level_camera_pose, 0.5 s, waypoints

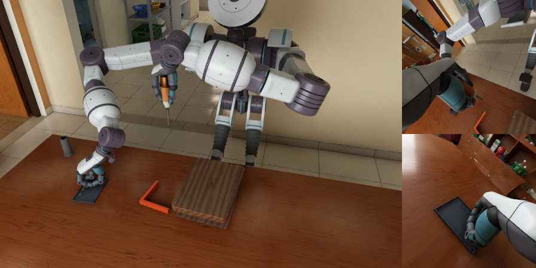R -483 966 1040, 0 100 0, -98 0 -18, 0, tips 24 50 133, 28 66 135, 9 55 84. L -139 575 1098, 2 100 -5, 64 -5 -77, 25, tips 21 -34 152, 33 -79 154, 8 -79 154. Base. Camera 971, -1 56 83, 100 2 0
R379741510500600500402500482000t500500500i500500500m500500500 L465644524502600495564495423025t500500500i500500500m500500500 B500500500

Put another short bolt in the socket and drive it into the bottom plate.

R383728511510600502401510494000t501503498i501497498m500501498 L465643525501600495564495423010t501474492i499512496m501510496
